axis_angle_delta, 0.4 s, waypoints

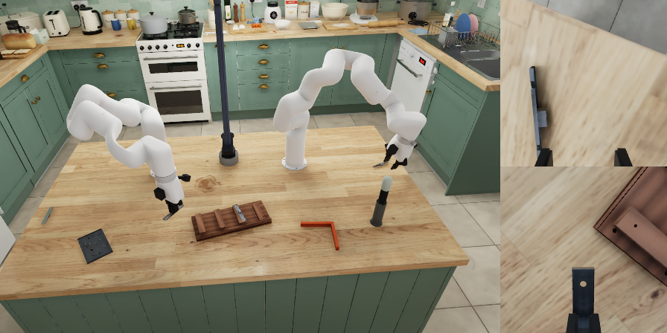R 452 -218 119, 0 0 -100, 62 79 0, 7. L 184 768 67, -23 -9 -97, 90 36 -24, 44. Camera 1444 44 1028, -80 4 -60, 7 100 -3

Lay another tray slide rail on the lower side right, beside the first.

right position: -0.6 9.0 -0.1; rotation: 0.00 0.00 1.00 30.1; gripper: 0.0
left position: 0.0 0.0 0.0
